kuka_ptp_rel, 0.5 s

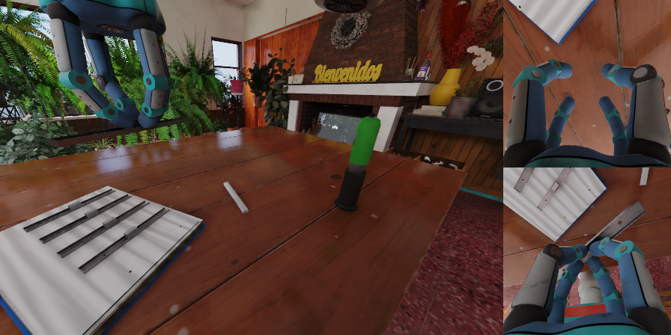R joints 95 32 -66 103 -82 96 54, 383 -30 220, 0 -1 -100, -80 -60 1, 3, tips 0 -8 122, 13 0 121, 0 8 122, -15 0 121. L joints 78 64 -74 95 -88 83 -96, 500 300 119, 0 0 -100, -80 -60 0, 48, tips 0 30 123, 31 0 123, 0 -31 123, -31 0 123. Torso joints 383. Base. Head -29 25. Camera 158 -44 247, 79 -44 -42, -49 -87 0

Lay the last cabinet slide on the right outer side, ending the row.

R: PTP_REL {A1 -6.08, A2 -2.63, A3 -5.68, A4 0.59, A5 -8.02, A6 -5.69, A7 0.66}
R: GRIP(0.0)
L: PTP_REL {A1 -0.05, A2 0.06, A3 0.01, A4 0.00, A5 0.01, A6 -0.04, A7 -0.07}
L: GRIP(47.6)
